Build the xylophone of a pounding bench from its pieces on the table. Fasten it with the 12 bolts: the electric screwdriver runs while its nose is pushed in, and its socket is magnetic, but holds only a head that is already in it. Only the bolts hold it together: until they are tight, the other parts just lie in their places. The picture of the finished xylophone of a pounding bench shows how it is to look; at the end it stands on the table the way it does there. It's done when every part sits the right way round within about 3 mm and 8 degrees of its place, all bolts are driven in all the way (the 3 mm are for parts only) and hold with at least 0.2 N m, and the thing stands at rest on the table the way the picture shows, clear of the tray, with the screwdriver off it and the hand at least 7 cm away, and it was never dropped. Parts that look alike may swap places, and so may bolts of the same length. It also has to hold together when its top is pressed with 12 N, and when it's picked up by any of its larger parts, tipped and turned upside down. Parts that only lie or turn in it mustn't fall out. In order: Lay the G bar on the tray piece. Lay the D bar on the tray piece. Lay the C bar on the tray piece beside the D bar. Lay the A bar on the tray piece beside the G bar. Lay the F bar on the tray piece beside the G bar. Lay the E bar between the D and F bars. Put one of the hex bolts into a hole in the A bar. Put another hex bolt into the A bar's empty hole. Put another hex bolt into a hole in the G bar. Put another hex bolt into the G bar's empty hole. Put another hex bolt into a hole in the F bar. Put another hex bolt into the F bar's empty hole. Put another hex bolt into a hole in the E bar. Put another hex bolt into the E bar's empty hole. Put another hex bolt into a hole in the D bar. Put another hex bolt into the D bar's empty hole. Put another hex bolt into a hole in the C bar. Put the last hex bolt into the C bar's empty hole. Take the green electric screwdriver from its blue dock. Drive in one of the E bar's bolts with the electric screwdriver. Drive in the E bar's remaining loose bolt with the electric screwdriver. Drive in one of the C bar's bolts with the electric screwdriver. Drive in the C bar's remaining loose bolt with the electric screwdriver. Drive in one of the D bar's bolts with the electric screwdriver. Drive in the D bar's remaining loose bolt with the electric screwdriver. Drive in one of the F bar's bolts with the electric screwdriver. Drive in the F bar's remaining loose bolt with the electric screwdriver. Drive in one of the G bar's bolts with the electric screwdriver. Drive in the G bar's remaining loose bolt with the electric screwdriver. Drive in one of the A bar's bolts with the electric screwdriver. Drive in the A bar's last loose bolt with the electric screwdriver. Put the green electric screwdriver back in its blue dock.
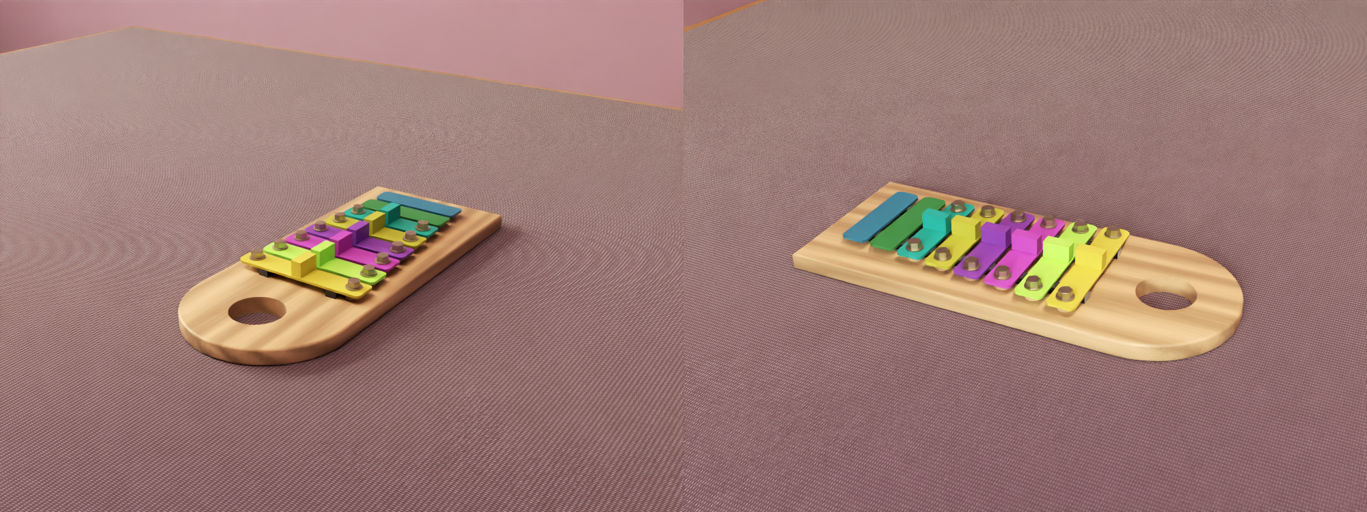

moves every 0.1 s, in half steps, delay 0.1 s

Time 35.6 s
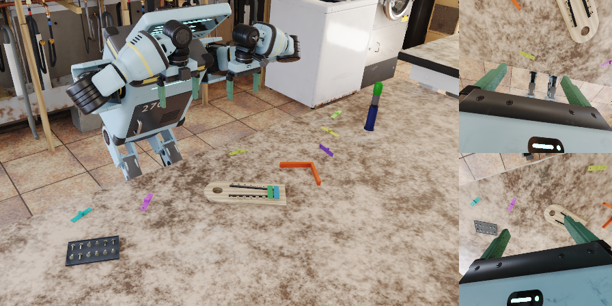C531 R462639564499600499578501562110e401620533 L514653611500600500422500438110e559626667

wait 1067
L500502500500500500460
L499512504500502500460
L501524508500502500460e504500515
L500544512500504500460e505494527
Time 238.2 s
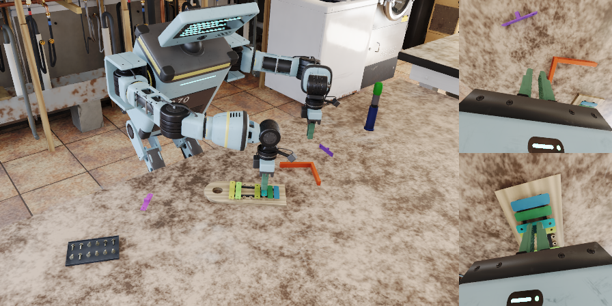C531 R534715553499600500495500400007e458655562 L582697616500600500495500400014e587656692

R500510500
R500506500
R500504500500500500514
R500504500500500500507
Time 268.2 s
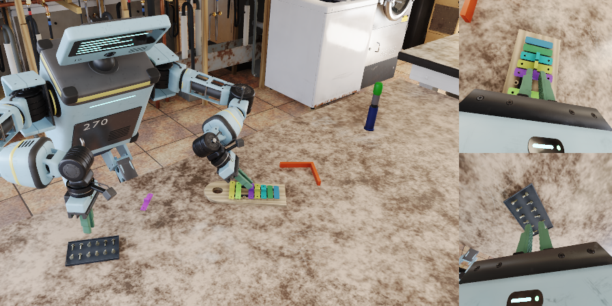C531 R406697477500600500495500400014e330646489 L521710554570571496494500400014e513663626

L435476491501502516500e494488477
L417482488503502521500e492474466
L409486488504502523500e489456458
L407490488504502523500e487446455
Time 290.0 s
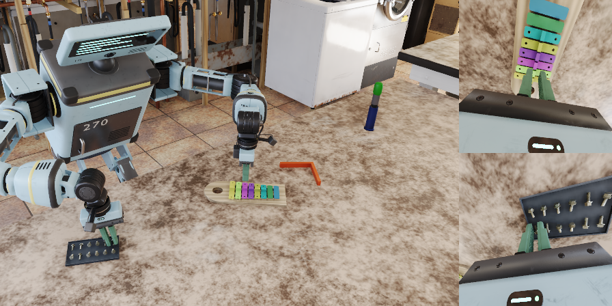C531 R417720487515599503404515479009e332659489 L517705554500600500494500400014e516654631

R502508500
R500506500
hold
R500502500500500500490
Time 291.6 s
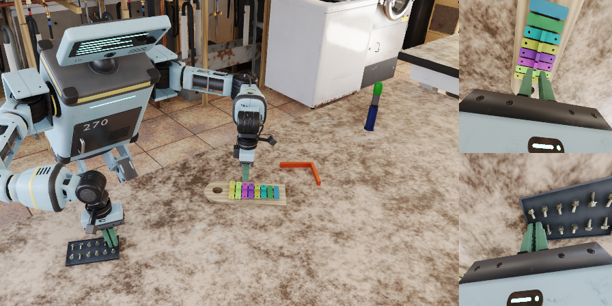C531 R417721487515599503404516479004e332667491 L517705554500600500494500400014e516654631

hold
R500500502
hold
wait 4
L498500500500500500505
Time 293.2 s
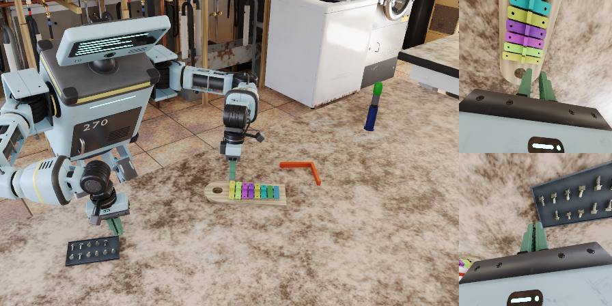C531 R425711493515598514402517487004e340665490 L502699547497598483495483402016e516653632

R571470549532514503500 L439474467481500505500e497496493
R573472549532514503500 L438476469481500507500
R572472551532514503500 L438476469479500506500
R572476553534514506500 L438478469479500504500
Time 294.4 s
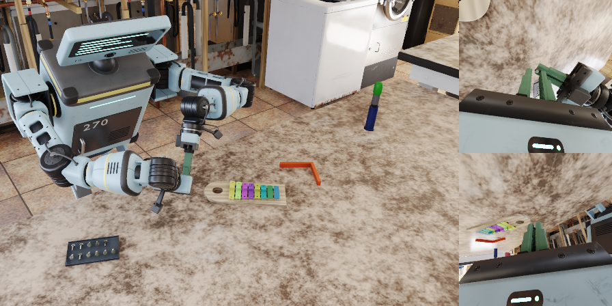C531 R466695521513575565402500519004e385663506 L467687527489583446499446416016e513656622

L495518485
L498518487
L499510492
hold
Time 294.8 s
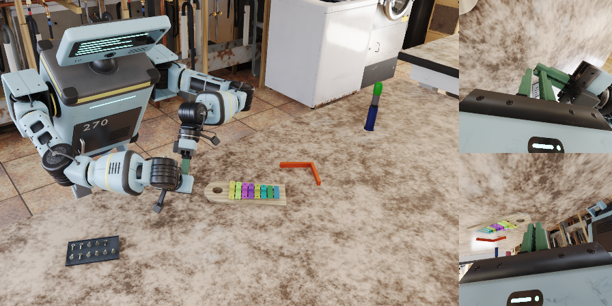C531 R466695521513574565402500520004e385663506 L467690525489583445498445417016e512658620

hold
hold
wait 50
L500500500499506496500
L500500500497512491500e502490502
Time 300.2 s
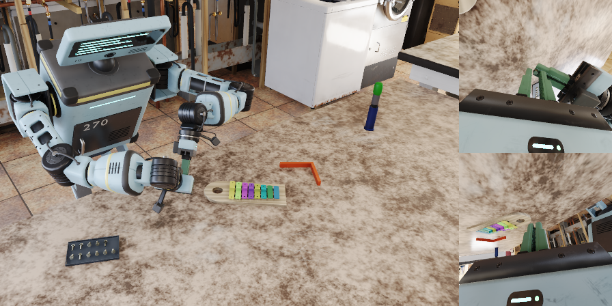C531 R466695521513575565402500520004e385663506 L467690525489583445496444417016e512658620

L500500500498520486500
L500500500497526481500
L500502500496530479500
L500500500495528481500
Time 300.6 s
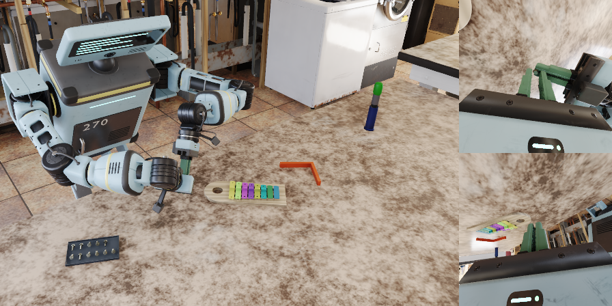C531 R466695521513575565402500520004e385663506 L467690525489583445474444421016e512656620

L500502498497524483500
L501504496498520486500
L499508496499512492500
L497508495
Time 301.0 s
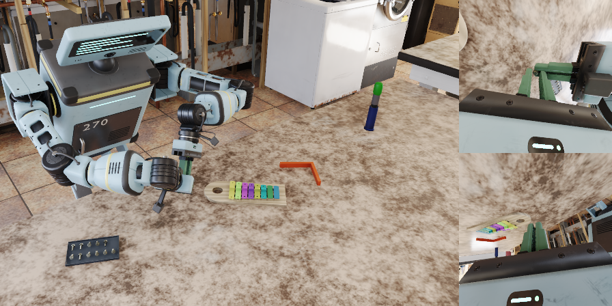C531 R466695521513575565402500520004e385663506 L467691524490583445458447427016e512655619

L499506496500502500500
L500502498
hold
hold
L500500500500500500484
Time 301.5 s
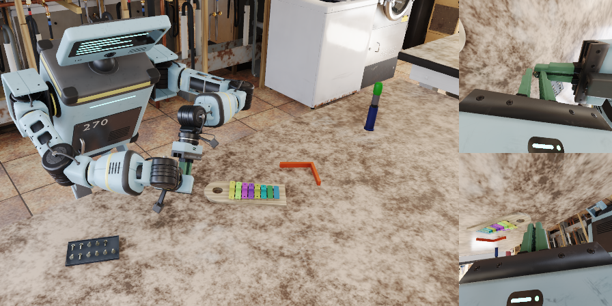C531 R466695521513575565402500520004e385663506 L467692523489583445457447427016e512656619

hold
hold
hold
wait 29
R500500498500500500514
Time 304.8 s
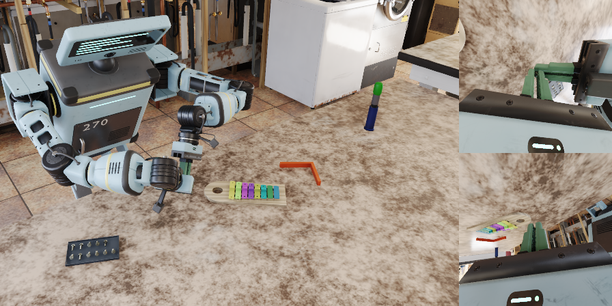C531 R466695521513575565402500520004e385663506 L467692523489583445457447427007e512656619

R500500498500500500506
hold
hold
R500498498 L500496502
R499494494 L501490506
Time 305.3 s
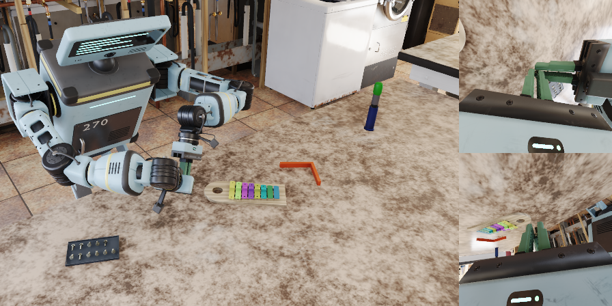C531 R466695521513575565402500520010e385663506 L467692524489583445457447427007e512656619

R495490485498500500500 L504486511
R488490476496500499500 L511482518502498500500
R477494468492498501500 L524484524506496501500
R465500468488496500500 L539494531512494502500e511484528
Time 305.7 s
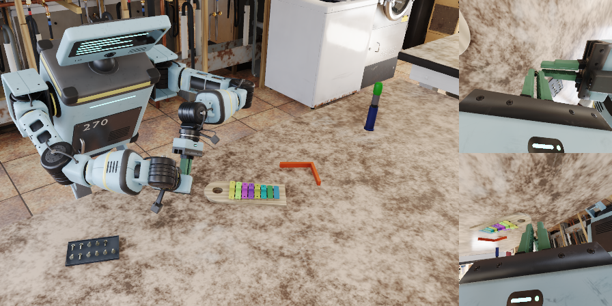C531 R464693517513576564402501520010e384661505 L468688527490584446458447426007e513654622

R453510466484492499500 L555506536516492503500
R443520464478490498500 L571512537518488503500
R439522465476490498500 L583520539522486502500
R439524465476490500500 L584526541522486502500
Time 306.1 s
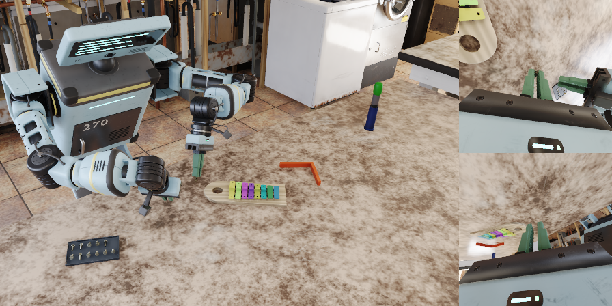C531 R454696510511584553401504513010e372662498 L481690534492589455465456418007e516653630

R437526465476490500500 L584528541522486502500e507494530
R437526465476488500500 L582528541522486500500
R437526465476488500500 L584526541522486500500
R439524465475488502500 L583528539522486500500
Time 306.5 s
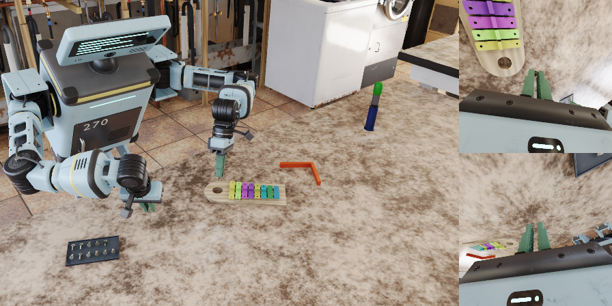C531 R440701502508592538400507504010e359662493 L499696543495595470474470408007e517652635

R439522465475488502500 L585526539520486499500
R439520467475488502500 L585526539521486497500e501496506
R437524467475490504500 L587526539521486497500
R439526465475488504500 L582526541521486497500
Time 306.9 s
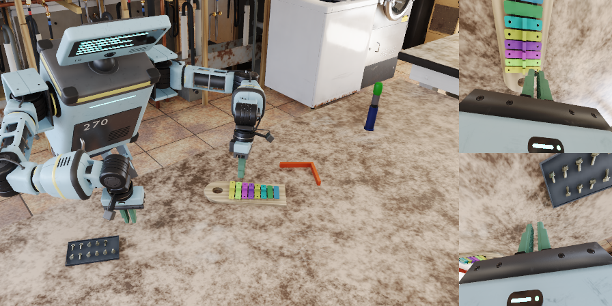C531 R427706494504598520400506494010e347662490 L518701552497599485484485402007e517652637

R443528466477488504500 L572532541519486497500
R449528469479490504500 L557530532517488497500
R456528474483492503500 L543528524513492496500
R468530484489494502500 L524526512507496497500
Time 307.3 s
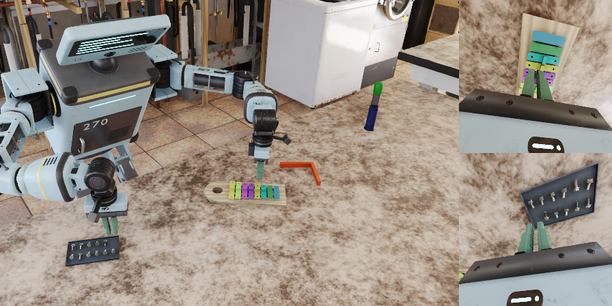C531 R415712487501600504401501486010e337662490 L532708560499600498493498400007e517654636

R481528493494496501500 L511524506502498498500
R492522497 L504520503
R500516500 L500512500e500498500
L500506500
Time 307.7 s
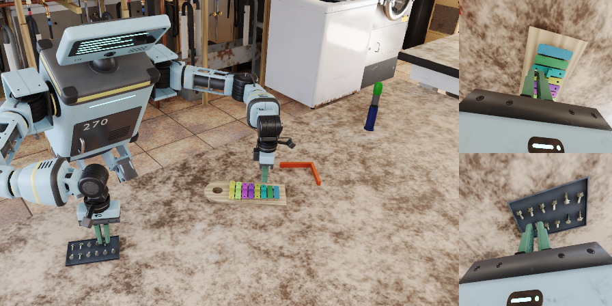C531 R411717486500600500401500483010e335664490 L534712561500600500494500400007e517655636

hold
L500500500
hold
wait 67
R498504500500502500500 L500506498
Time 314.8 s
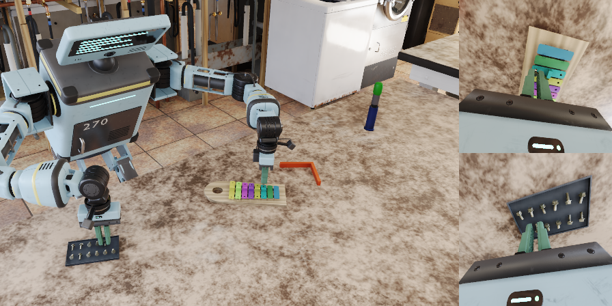C531 R412718486500600500401500484010e335664490 L534713561500600500494500400007e517655636

R498506500 L501510496
R498510500500502500500 L502508498
R500510500 L502502502
R500510500 L499502504
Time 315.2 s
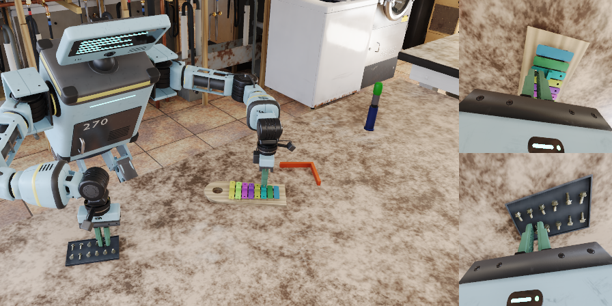C531 R411720486500600500401500485010e334665490 L535714561500600500494500400007e517655636

R500508500 L496500501
R500508500 L498502498
R500506500 L501504496
R500504500 L502508498
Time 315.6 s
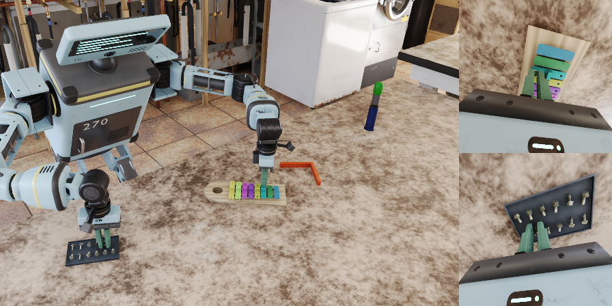C531 R411721486500600500401500485010e334666490 L534715561500600500494500400007e516656635

R500502500500500500490 L503510505
L501508504
L498504502
L498504500
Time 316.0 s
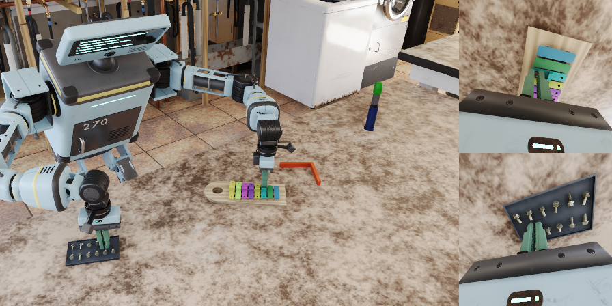C531 R411722486500600500401500485004e334666491 L534716561500600500495500400007e517656636

L501504496
L502502498
L502502500
hold
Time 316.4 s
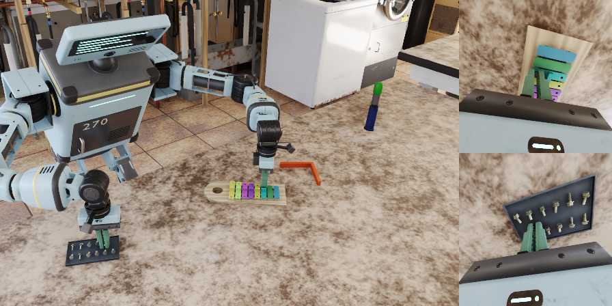C531 R411722486500600500401500485004e334666491 L534716561500600500494500400007e516656635

hold
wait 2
Re505542509 Le488582498
hold
L502504502
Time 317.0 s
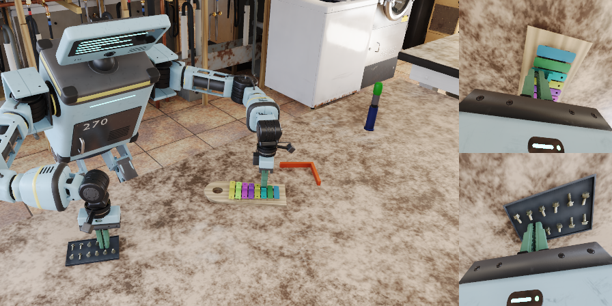C531 R411722486500600500401500485004e335671492 L534716561500600500494500400007e515665635

hold
hold
hold
hold
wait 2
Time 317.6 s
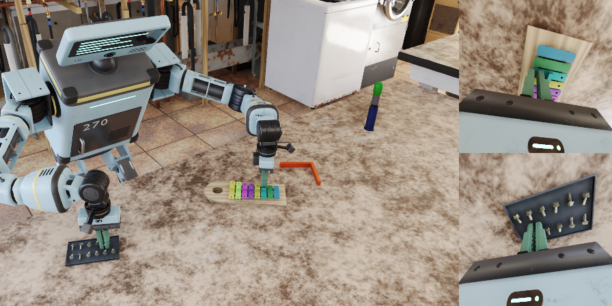C531 R411722486500600500401500485004e335671492 L534716561500600500494500400007e515667635

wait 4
L502502502500500500514
L502502502500500500509
hold
hold
hold
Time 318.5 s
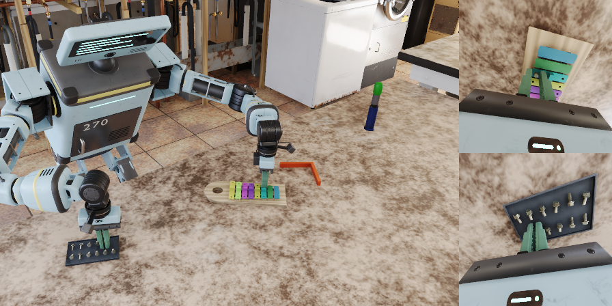C531 R411722486500600500401500485004e335671492 L535716561500600500495500400016e515667636

R500494500 L498494498
R500488500 L498488498
R504478503502500500500 L492478497
R507468507504502501500 L485468493498500502500
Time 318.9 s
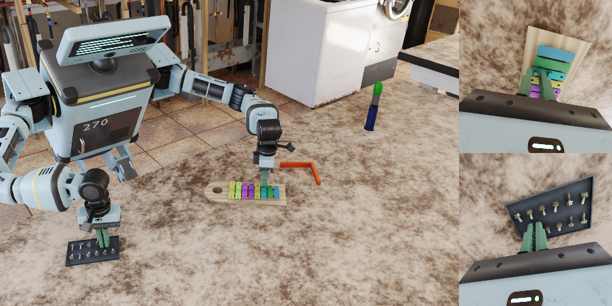C531 R412719486500600500401500485004e335670491 L534714561500600500495500400016e515666635

R520464516508504499500 L468464486492502501500
R536466525513506498500 L451464477487504502500
R553470534519510497500 L434464470483504503500
R562474541525512496500 L423464462481506505500
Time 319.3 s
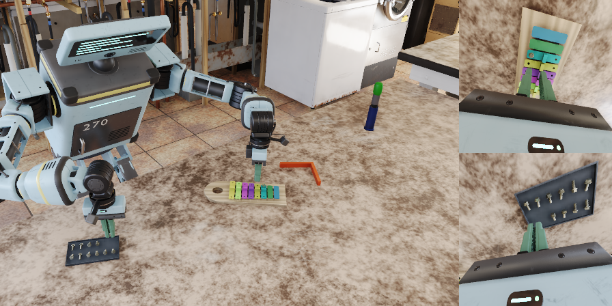C531 R419712491502600510401503490004e342669491 L524706556499600491492491401016e515665636

R567476546527512497500 L419468462481506505500e498500498
R569474546527512497500 L418470459479506504500
R571474547527512497500 L420470460479506504500
R571476547527512497500 L418472459479506504500
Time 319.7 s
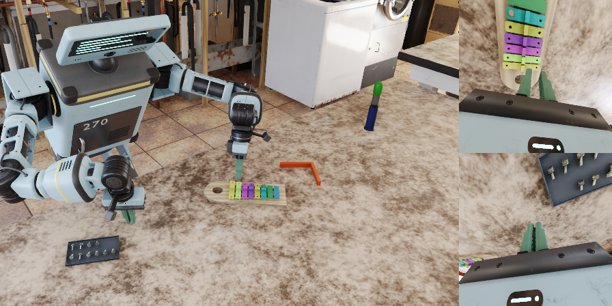C531 R433706501505596529400506500004e356669494 L506699547495597476488476404016e515666635

R574474543527512499500 L418468457479504503500
R572472541529514499500 L418466457479504503500e496500477
R572472541529512499500 L416466459477506504500
R570476541528512501500 L415468461477506502500
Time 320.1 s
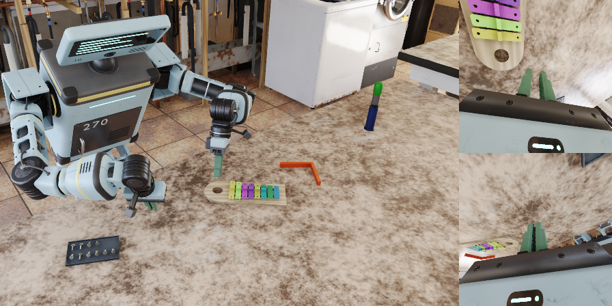C531 R449701510509587548401505510004e370669499 L489692538492592461486460409016e514667629

R568476542526512500500 L417470461479506503500
R564478542524510500500 L422470460479504503500
R555482534520508501500 L431480464483504503500
R542488528516506501500 L446490470487504502500
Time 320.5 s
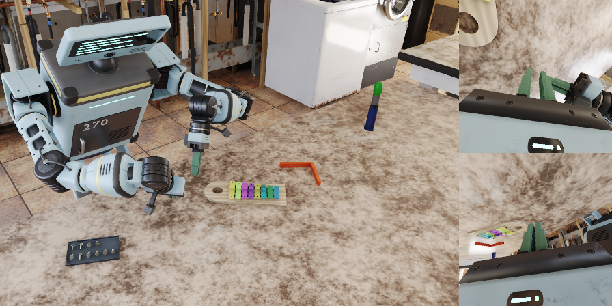C531 R463696519512577562402501518004e383667506 L472686530489585449483448417016e511669621

R524492516510504500500 L466506476492502501500
L481516480
R502500500 L493518484
L498516487e498502498
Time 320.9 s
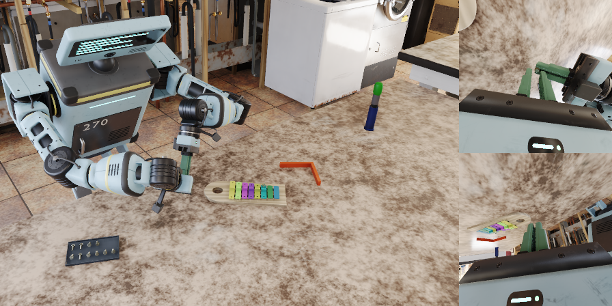C531 R466695521513574565402500520004e386666507 L467688525489583446483445419016e508671618

L501510492
L501504496
hold
hold
hold
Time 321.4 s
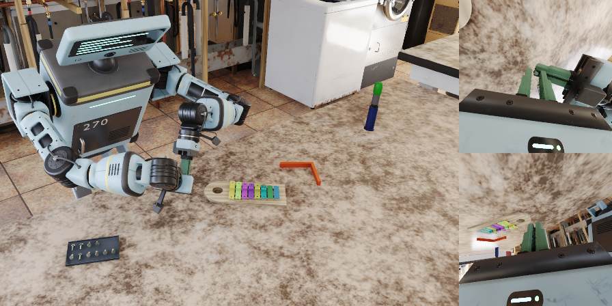C531 R466695521513574565402500520004e386666508 L467690524489583446483445419016e508671617

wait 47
L500500500499494504500
L498500498499490506500
L497504495501488508500
L497506493501490506500
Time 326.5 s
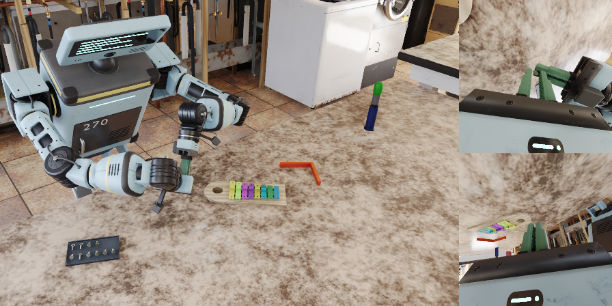C531 R466695521513575565402500520004e386666508 L466690524489583445490444418016e508672617

L499508494499494504500
L499506496
L498504498
hold
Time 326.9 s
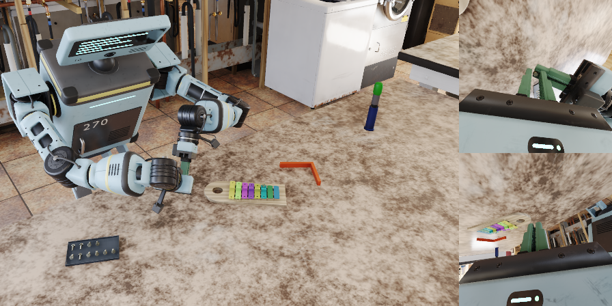C531 R466695521513574565402500520004e386666508 L466691523489582444493444418016e507673617

hold
L500500500500500500484
hold
hold
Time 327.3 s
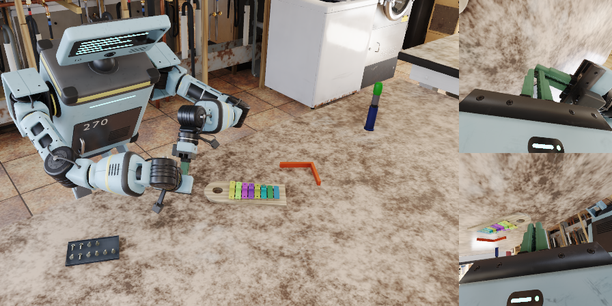C531 R466695521513574565402500520004e386666508 L466691523489582444493444418007e507673617

hold
R500500500500500500514
R500500500500500500506
hold
hold
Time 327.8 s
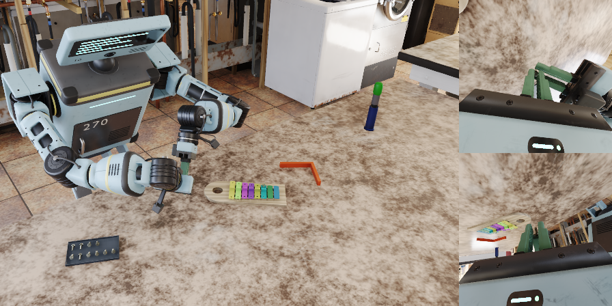C531 R466695521513574565402500520009e386666508 L466691523489582444493444418007e507673617

R498500498
R497496493 L502494502
R496492487 L505488509
R492492478498500500500 L511484516502500500500
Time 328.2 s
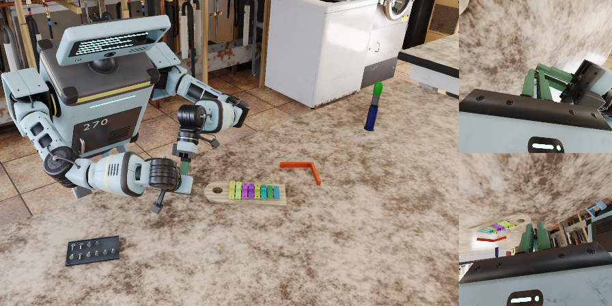C531 R465694519513574565402500520009e386665507 L467690524489582444493443418007e508672617

R483494469494498497500 L521486520506500499500
R470500460487494494500 L541492523511498498500
R459508458481490493500 L558502526514498498500
R449520457477488490500 L576514527521498497500
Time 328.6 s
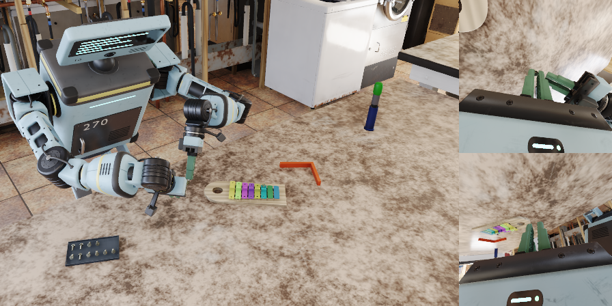C531 R459694512514579559401505515009e380665503 L475688529490586450493449414007e510670621

R443528456473486489500 L589526528523498496500
R438530457473484489500 L591532524523498496500e511482518
R434528458471482491500 L593534524525498494500
R434528458471484493500 L591530524525498494500
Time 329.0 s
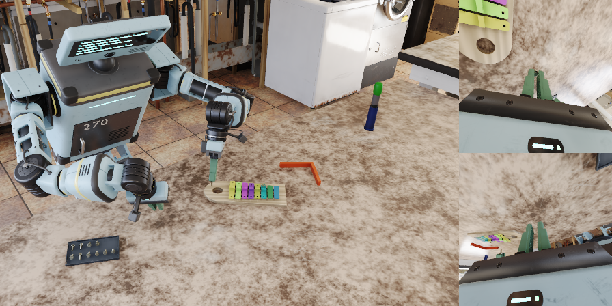C531 R446700502514589544401515502009e365668496 L494695534493594466493466406007e512666625

R436528458471484493500 L591530526525498496500
R436528457473482493500 L595528529523498496500
R438524457472482495500 L594530531523498494500
R439526455470482495500 L596532529523498494500
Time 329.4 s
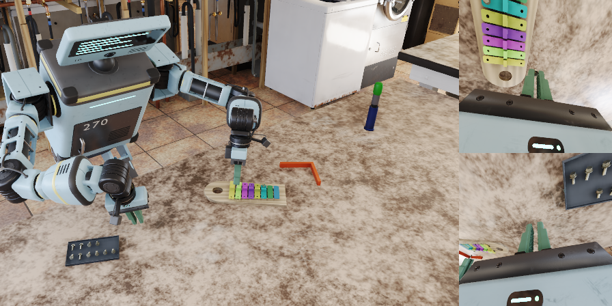C531 R433706493515595526403519486009e350669492 L514701541496599484494483402007e513665625

R438528457472482497500 L591532524523498494500
R442528460476482498500 L578530520519498495500
R451528465478486498500 L558532514515498496500
R466530476484490499500 L535530510509500495500
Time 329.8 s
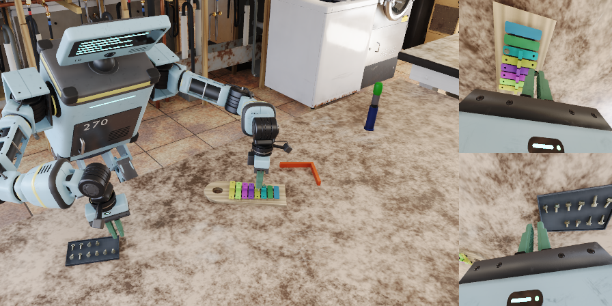C531 R420712484515598509406517470009e337670491 L531708545498600498495498400007e511663620

R478532484490494500500 L517528505505500497500e499500496
R491526492 L508522503
R498520498 L504516501
R500510500
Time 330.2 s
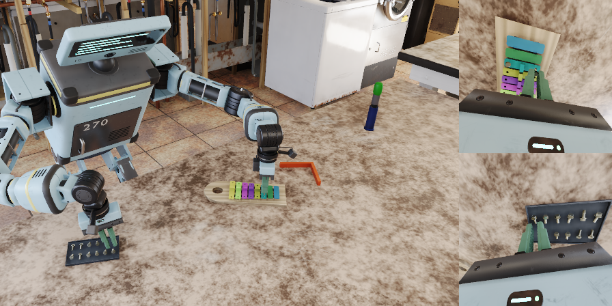C531 R418718482515599505407516467009e334672492 L534713546500600500495500400007e511664620

hold
hold
L498500500
hold
hold
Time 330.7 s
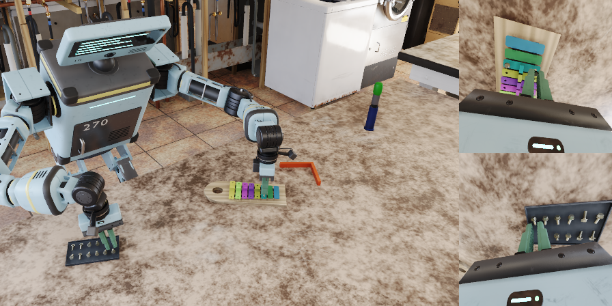C531 R418718482515599505407516467009e334672492 L533713546500600500495500400007e511664620

hold
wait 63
R500502500500502500500 L502504500
R500504500500504500500 L502506500
R502508500 L500504500
